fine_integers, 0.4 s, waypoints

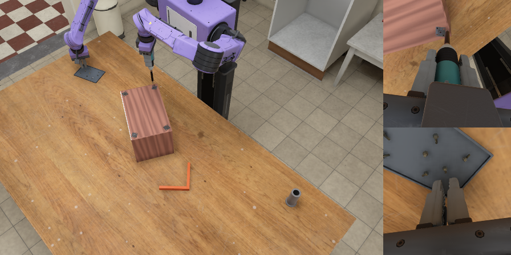R 443 -488 800, -5 -12 -99, 92 -40 0, 9. L 324 8 1096, 0 -1 -100, -80 -60 0, 31. Base. Camera 929 951 2122, -39 -44 -81, -74 67 0
44255,-48816,80021,25576,16829,-1697,908,32358,769,109618,28092,-13963,88,3099,0,0,0

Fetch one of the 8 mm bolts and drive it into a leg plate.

44275,-48840,79418,25566,16836,-1692,954,32265,849,109245,28091,-13963,88,5,16,1,-1
